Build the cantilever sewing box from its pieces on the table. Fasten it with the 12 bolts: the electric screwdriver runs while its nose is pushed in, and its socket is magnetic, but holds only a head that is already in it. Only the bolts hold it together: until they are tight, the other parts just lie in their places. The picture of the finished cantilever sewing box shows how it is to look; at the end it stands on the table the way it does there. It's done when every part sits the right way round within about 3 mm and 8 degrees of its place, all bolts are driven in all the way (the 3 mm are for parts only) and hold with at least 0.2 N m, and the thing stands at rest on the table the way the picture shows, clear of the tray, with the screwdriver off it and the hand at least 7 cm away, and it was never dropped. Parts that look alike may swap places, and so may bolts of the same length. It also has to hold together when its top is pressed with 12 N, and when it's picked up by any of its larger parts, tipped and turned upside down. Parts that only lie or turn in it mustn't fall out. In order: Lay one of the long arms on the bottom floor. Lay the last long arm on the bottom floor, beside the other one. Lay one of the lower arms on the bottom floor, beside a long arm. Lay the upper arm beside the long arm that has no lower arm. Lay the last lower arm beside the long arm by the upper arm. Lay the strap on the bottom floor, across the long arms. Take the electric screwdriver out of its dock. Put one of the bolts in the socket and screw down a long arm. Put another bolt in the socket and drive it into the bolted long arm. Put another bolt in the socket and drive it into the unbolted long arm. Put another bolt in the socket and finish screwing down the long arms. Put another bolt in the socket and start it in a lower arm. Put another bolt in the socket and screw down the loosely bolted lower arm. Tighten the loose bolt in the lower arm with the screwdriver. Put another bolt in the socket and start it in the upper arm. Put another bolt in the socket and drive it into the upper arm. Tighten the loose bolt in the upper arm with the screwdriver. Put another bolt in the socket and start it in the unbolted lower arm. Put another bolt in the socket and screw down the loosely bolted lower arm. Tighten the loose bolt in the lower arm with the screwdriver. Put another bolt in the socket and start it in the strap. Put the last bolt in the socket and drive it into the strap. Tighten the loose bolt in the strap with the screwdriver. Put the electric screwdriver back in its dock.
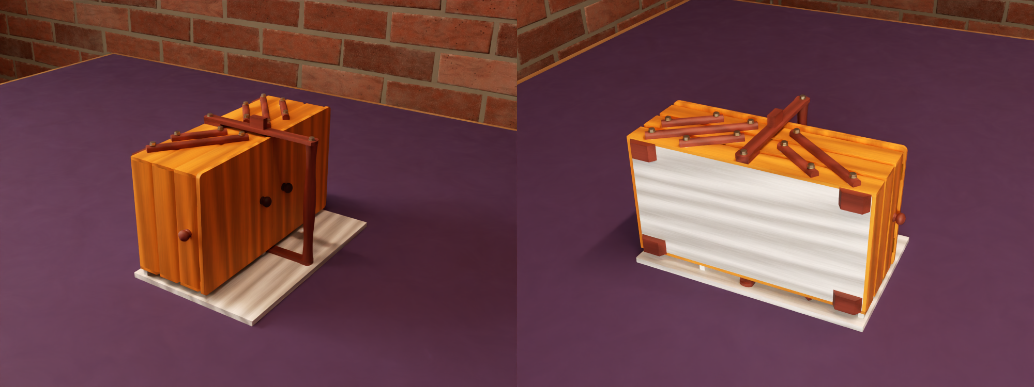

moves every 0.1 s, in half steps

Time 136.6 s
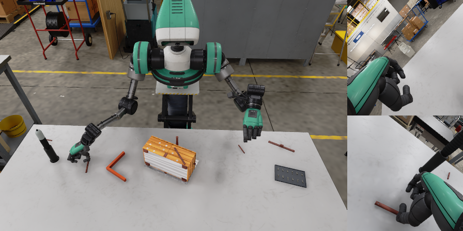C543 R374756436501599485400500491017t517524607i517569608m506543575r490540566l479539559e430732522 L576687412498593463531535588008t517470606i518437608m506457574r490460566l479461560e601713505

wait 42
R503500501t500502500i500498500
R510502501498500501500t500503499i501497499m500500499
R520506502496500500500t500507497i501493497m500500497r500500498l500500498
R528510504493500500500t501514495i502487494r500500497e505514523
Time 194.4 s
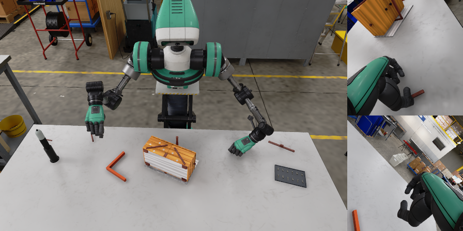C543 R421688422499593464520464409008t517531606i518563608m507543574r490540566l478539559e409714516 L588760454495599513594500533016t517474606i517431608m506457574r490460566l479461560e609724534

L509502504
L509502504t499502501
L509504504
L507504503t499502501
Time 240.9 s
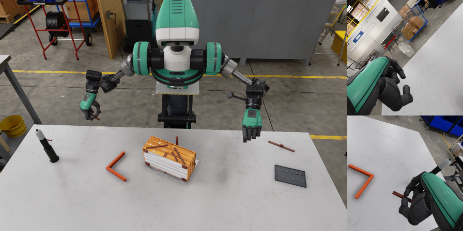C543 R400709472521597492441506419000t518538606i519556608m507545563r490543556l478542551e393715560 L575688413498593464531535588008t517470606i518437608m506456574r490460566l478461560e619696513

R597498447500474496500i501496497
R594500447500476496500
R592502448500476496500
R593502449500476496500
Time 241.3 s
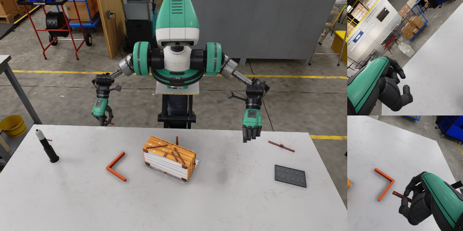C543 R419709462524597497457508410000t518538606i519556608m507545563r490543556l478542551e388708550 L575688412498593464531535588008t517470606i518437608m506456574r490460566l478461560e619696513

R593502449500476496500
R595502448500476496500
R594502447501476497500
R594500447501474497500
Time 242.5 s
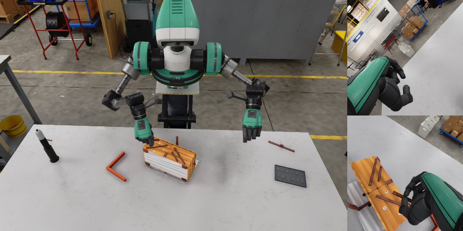C543 R476711432524596515509513401000t518538606i519556607m507545563r490543556l478542551e415707505 L575688412498593464531535588008t517470606i518437608m506456574r490460566l478461560e619696513

R533546482499486498500
R516544492
R506540499499498498500
R503532501
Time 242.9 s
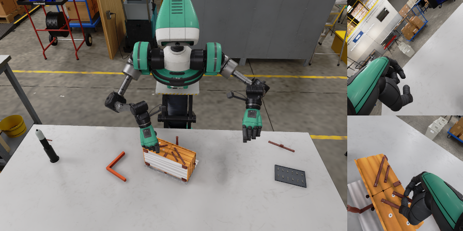C543 R480720430524596517515513402000t518538606i519556607m507545563r490543556l478542551e418710505 L575688412498593464531535588008t517470606i518437608m506456574r490460566l478461560e619696513

R502518499t500505497
hold
hold
hold
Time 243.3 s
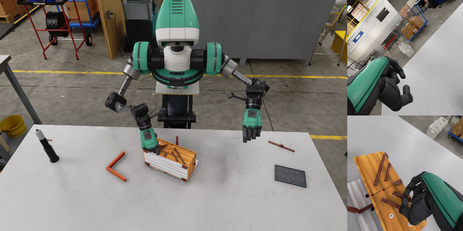C543 R480722430524596517515513402000t518538606i519556607m507545563r490543556l478542551e418711506 L575688412498593464531535588008t517470606i518437608m506456574r490460566l478461560e619696513

hold
hold
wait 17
Rt501505497i500496498
hold
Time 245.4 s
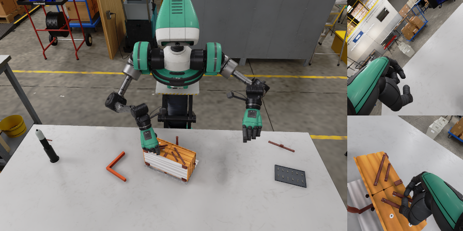C543 R480722430524596516515513402000t518538606i519556607m507545563r490543556l478542551e418711506 L575688412498593464531535588008t517470606i518437608m506456574r490460566l478461560e619696513

hold
hold
hold
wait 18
R498506501499502498500
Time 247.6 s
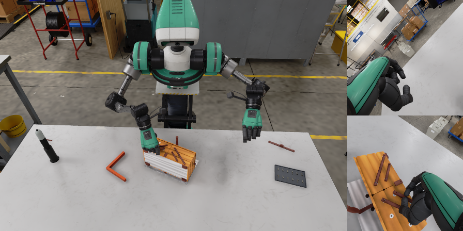C543 R480722430524596516515513402000t518538606i519556608m507545563r490543556l478542551e418711506 L575688412498593464531535588008t517470606i518437608m506456574r490460566l478461560e619696513

R498510501498504497500
R498512501499504498500
R500508500
hold
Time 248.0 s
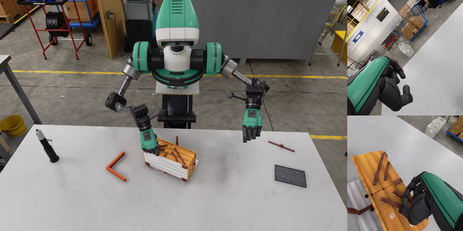C543 R480725430525596515513512402000t518538606i519556608m507545563r490543556l478542551e417712507 L575688412498593464531535588008t517470606i518437608m506456574r490460566l478461560e619696513

Rt500505498
hold
hold
hold
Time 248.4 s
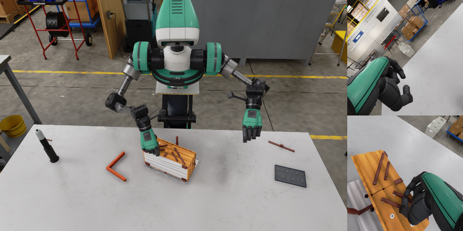C543 R480725430525596515513512402000t518538607i519556608m507545563r490543556l478542551e417712507 L575688412498593464531535588008t517470606i518437608m506456574r490460566l478461560e619696513

Rt500504497
Rt500503498i501497498
Rt500501499i500499499
Rt500499500i500501500
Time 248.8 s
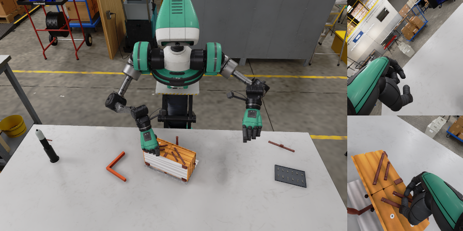C543 R480725430525596515513512402000t518538606i519556607m507545563r490543556l478542551e417712507 L575688412498593464531535588008t517470606i518437608m506456574r490460566l478461560e619696513

Ri500502500
Rt500497500i500502500
Rt500496500i500503500m500499504r500499502l500499501
Rm500498507r500498506l501498505
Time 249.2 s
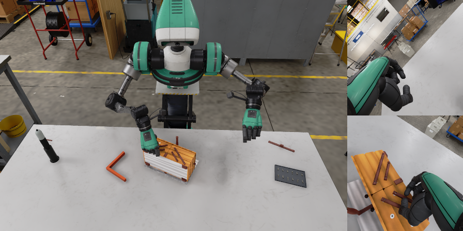C543 R480725430525596515513512402001t518535606i519559607m507544564r490542556l478542551e417712507 L575688412498593464531535588008t517470606i518437608m506456574r490460566l478461560e619696513

Rm500498507r500500505l500499503
Rm500500506r500499503l501498505
R500498500m500501504r500500502l500499504
R500494500m500501503r500500502
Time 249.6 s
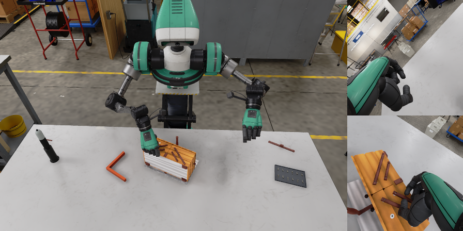C543 R480725430525596515513512402003t518534606i519560608m507543572r490541562l479539557e417712507 L575688412498593464531535588008t517470606i518437608m506456574r490460566l478461560e619696513

R501490502r500500502l500500502
R501488502r500500502
R500490500r500500502
Rr500500502
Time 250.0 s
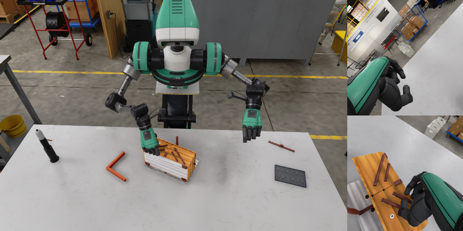C543 R480723430525596515513512402004t518533606i519560608m507544574r490541565l478539559e417712507 L575688412498593464531535588008t517470606i518437608m506456574r490460566l478461560e619696513

Rr500499501
Rr500499501
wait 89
R499492503
R498480501
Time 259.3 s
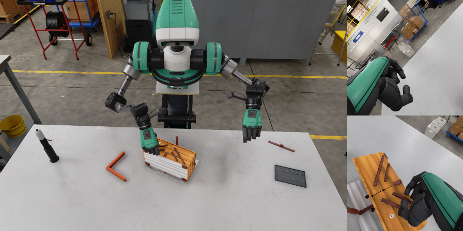C543 R480722430525596515513512402004t518533606i519560608m507544574r490540566l478539559e417712507 L575688412498593464531535588008t517470606i518437608m506456574r490460566l478461560e619696513

R490470504
R478464506500502500500t499499500i499501500
R450464514498504501500t499498500i499502500
R424468521497508502500t500499500i500501500
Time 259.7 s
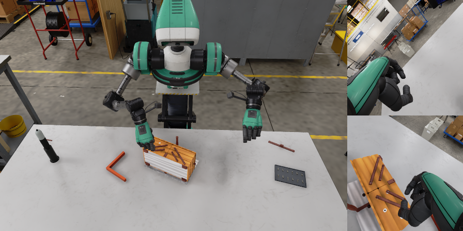C543 R473715432525596514511511401005t517532606i518562608m507544574r490540566l478539559e414709507 L575688412498593464531535588008t517470606i518437608m506456574r490460566l478461560e619696513

R408474526498508504500t500497500i499503500
R404476527499508503500t500499500i500501500
R404476527499508503500t500496500i499503500
R405478526498508504500t500499500i500501500
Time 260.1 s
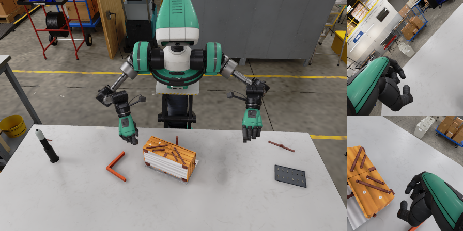C543 R453710437524597510505510401010t517529606i518564608m507544574r490540566l478539559e403707516 L575688412498593464531535588008t517470606i518437608m506456574r490460566l478461560e619696513

R405478526498508504500t500496500i500504500
R405476526498508504500t500499500i500501500
R407474524498508504500t500496500i500504500
R408474526498508504500t500499500i500501500
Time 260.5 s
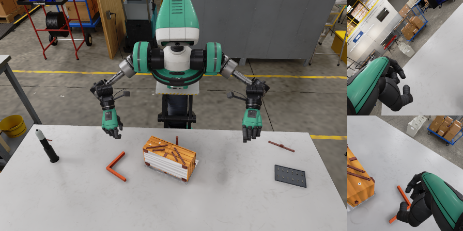C543 R433705442522597507499507400014t517526606i518567608m507544574r490540566l478539559e394704526 L575688412498593464531535588008t517470606i518437608m506456574r490460566l478461560e619696513

R408474526499508503500t499497500i499503500
R406474527499508503500
R405474526498508504500
R405474526499510506500
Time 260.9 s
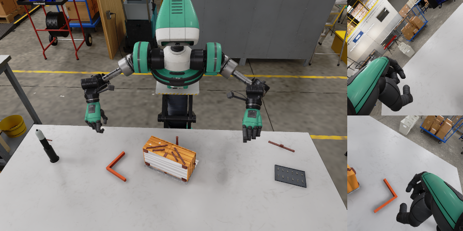C543 R414700447520598504492505400017t517524606i517569608m507544574r490540566l478539559e387699536 L575688412498593464531535588008t517470606i518437608m506456574r490460566l478461560e619696513

R405474526499510506500
R404476527498508504500
R404476527498508504500
R405476526500508504500
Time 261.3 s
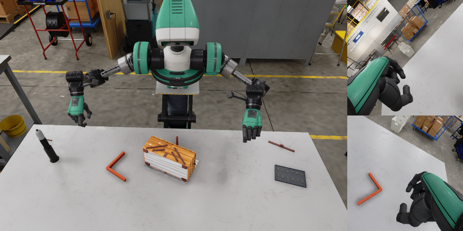C543 R393695452518598501486503401017t517524606i517569608m507544574r490540566l478539559e383695544 L575688412498593464531535588008t517470606i518437608m506456574r490460566l478461560e619696513

R406474527500508504500
R406474527498508504500
R411476527498508504500
R418480523499508506500
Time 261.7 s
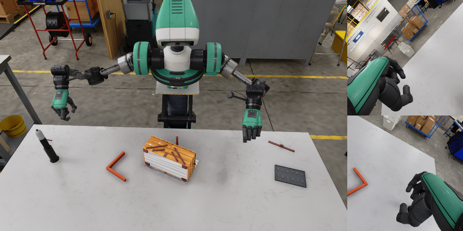C543 R374690458516599499480502402017t517524606i517569608m507544574r490540566l478539559e382693548 L575688412498593464531535588008t517470606i518437608m506456574r490460566l478461560e619696513

R435482517500506504500
R455488511499504503500
R476492507
R490496504
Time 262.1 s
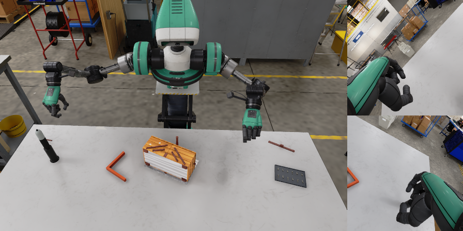C543 R366688460514599498478501402017t517524606i517569608m507544574r490540566l478539559e381691548 L575688412498593464531535588008t517470606i518437608m506456574r490460566l478461560e619696513

R498498501
hold
hold
R500500500500502500500
hold
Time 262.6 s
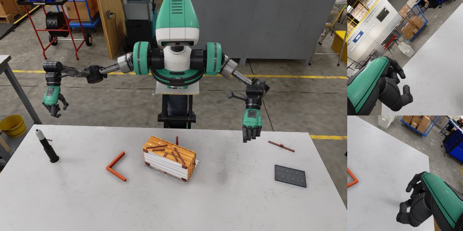C543 R366688460514599498477501403017t517524606i517569608m507544574r490540566l478539559e381691548 L575688412498593464531535588008t517470606i518437608m506456574r490460566l478461560e619696513

hold
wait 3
B500496500
B500487500
B500475500
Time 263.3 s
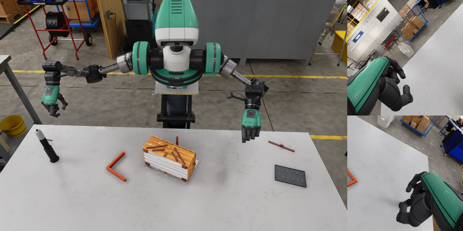C543 R365687460514599498477501403017t517524606i517569608m507544574r490540566l478539559e379691549 L574688413498593464531535588008t517470606i518437608m506456574r490460566l478461560e617696514

R491504501 B500465500
B500456500
B500449500
B500444500
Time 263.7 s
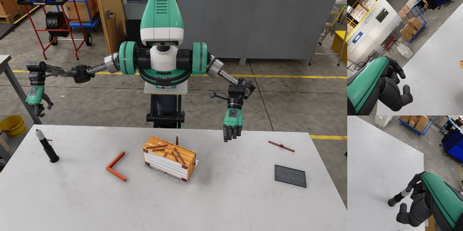C543 R343687461514599498477501403017t517524606i517569608m507544574r490540566l478539559e362691550 L553688414498593464531535588008t517470606i518437608m506456574r490460566l478461560e600696515

B500443500
B500443500
B500446500
B500452500
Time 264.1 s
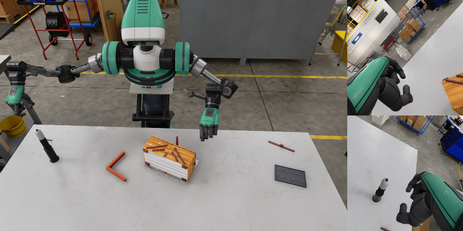C543 R320688462514599498477501403017t517524606i517569608m507544574r490540566l478539559e338691551 L529688415498593464531535588008t517470606i518437608m506456574r490460566l478461560e576696516

B499460500
B499469500
B500479500
hold
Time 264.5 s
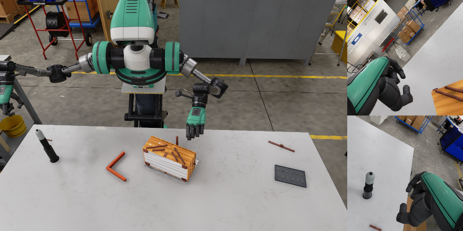C543 R308688463514599498477501403017t517524606i517569608m507544574r490540566l478539559e325691552 L518687416499593464531535588008t517470606i518437608m506456574r490460566l478461560e563696517

hold
hold
hold
hold
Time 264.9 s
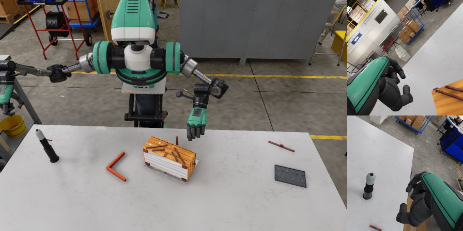C543 R309687463514599498477501403017t517524606i517569608m507544574r490540566l478539559e324691552 L519688416498593464531535588008t517470606i518437608m506456574r490460566l478461560e562696517

hold
hold
hold
hold
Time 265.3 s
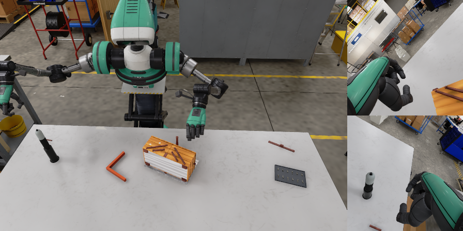C543 R309688463514599498477501403017t517524606i517569608m507544574r490540566l478539559e324691552 L519688416498593464531535588008t517470606i518437608m506456574r490460566l478461560e562696517

hold
hold
hold
hold
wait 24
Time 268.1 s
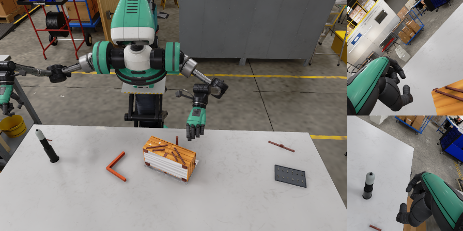C543 R309688463514599498477501403017t517524606i517569608m507544574r490540566l478539559e324691552 L519688416498593464531535588008t517470606i518437608m506456574r490460566l478461560e562696517

R501506502
R501516502
R500538504
R500560507
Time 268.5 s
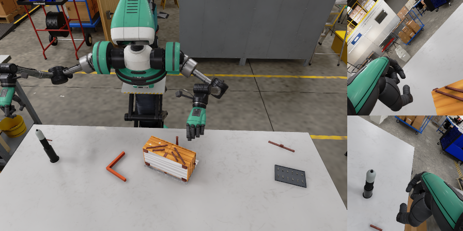C543 R309693464514599498477501403017t517524606i517569608m507544574r490540566l478539559e325694552 L519688416498593464531535588008t517470606i518437608m506456574r490460566l478461560e562696517

R499580510
R498592513
R499598514
R498600513
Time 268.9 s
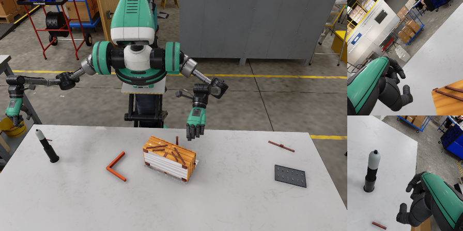C543 R309712466514599497477501403017t517524606i517569608m507544574r490540566l478539559e331708556 L519688416498593464531535588008t517470606i518437608m506456574r490460566l478461560e562696517

R498600513
R499598514
R501598513
R500598512
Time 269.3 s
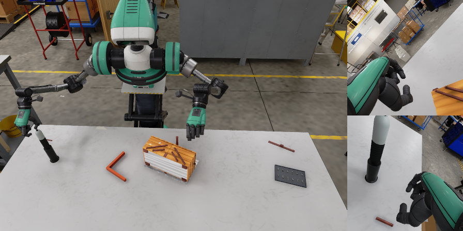C543 R309733469514599498477501403017t517524606i517569608m507544574r490540566l478539559e338718562 L519688416498593464531535588008t517470606i518437608m506456574r490460566l478461560e562696517

R500596512
R500590512
R498576508
R499560506
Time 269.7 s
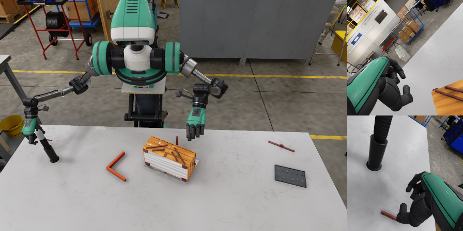C543 R309749471514599498477501403017t517524606i517569608m507544574r490540566l478539559e344724566 L519688416498593464531535588008t517470606i518437608m506456574r490460566l478461560e562696517

R499544503
R499534503
R501520502
hold
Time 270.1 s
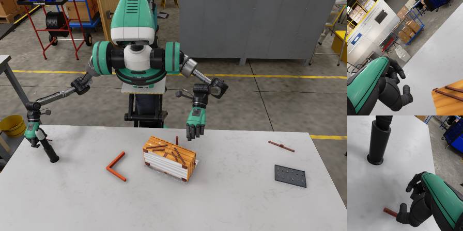C543 R309757471514599498477501403017t517524606i517569608m507544574r490540566l478539559e346725567 L519688416498593464531535588008t517470606i518437608m506456574r490460566l478461560e562696517

R500500500
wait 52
R501504502
R500510504
R500516504
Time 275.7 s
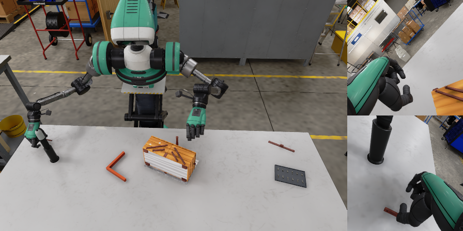C543 R309758471514599498477501403017t517524606i517569608m507544574r490540566l478539559e346726568 L519688416498593464531535588008t517470606i518437608m506456574r490460566l478461560e562696517

R499516503
R500510500
R500504500
hold
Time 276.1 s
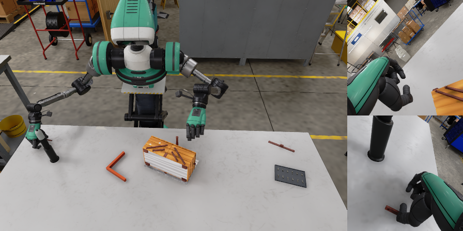C543 R308760472514599498477501403017t517524606i517569608m507544574r490540566l478539559e347726568 L519688416498593464531535588008t517470606i518437608m506456574r490460566l478461560e562696517

hold
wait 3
R502502499
R502506499
R500506500
